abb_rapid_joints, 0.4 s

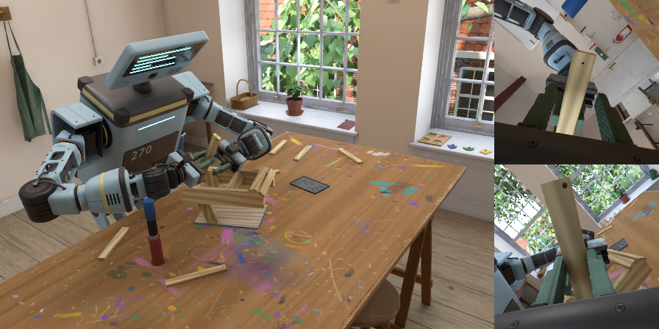R joints 99 55 -76 109 -13 38 -55, 478 -76 345, -1 100 0, 87 1 -50, 27. L joints 78 36 -59 112 123 -30 -26, 450 -40 295, 1 -100 0, 87 1 -50, 49. Torso joints 415. Base. Camera 1383 -965 868, -59 70 -40, 78 62 -6
T_ROB_R: MoveAbsJ [98.6,55.1,-75.6,108.9,-13.3,38.0,-54.9], vmax, fine, tool0;
T_ROB_R: g_MoveTo 26.8;
T_ROB_L: MoveAbsJ [77.8,35.8,-59.2,112.2,123.2,-29.6,-25.9], vmax, fine, tool0;
T_ROB_L: g_MoveTo 48.6;
Set_torso [415.1];
Set_base [0.0,0.0,0.0];

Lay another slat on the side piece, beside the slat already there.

T_ROB_R: g_MoveTo 16.8;
T_ROB_L: MoveAbsJ [79.5,33.4,-61.3,111.5,120.7,-27.6,-23.6], vmax, fine, tool0;
T_ROB_L: g_MoveTo 40.9;
